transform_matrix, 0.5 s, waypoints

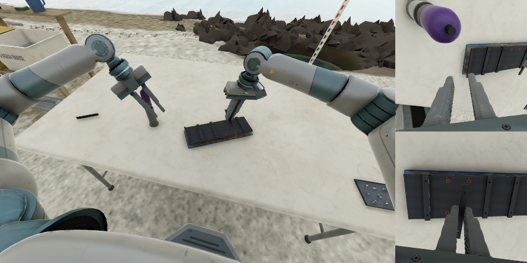R 636 -1 852, -1 18 -98, -39 91 17, 11. L 521 279 921, 1 -50 -86, 65 -65 39, 26. Base. Head 14 50. Camera 130 21 1329, 62 15 -77, 24 -97 0
right matrix: -0.922 -0.386 -0.008 0.636 -0.381 0.907 0.180 -0.001 -0.062 0.169 -0.984 0.852; gripper: 0.011
left matrix: 0.762 0.648 0.009 0.521 0.563 -0.655 -0.504 0.279 -0.321 0.389 -0.863 0.921; gripper: 0.026
base: 0.000 0.000 0.000
head: 0.245 0.873

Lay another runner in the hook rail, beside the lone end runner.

right matrix: -0.875 -0.483 0.000 0.632 -0.483 0.875 0.001 -0.010 -0.001 0.001 -1.000 0.811; gripper: 0.000
left matrix: 0.407 0.913 0.001 0.473 0.857 -0.382 -0.346 0.402 -0.316 0.141 -0.938 0.897
head: 0.242 0.874
